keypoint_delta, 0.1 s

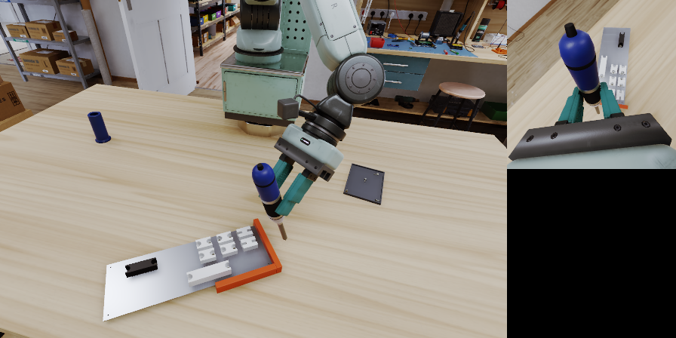R 48 314 320, -51 76 -40, -61 1 79, 32. Camera 1247, 2 61 79, 100 -3 0

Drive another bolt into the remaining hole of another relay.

R490503500454487535498487488
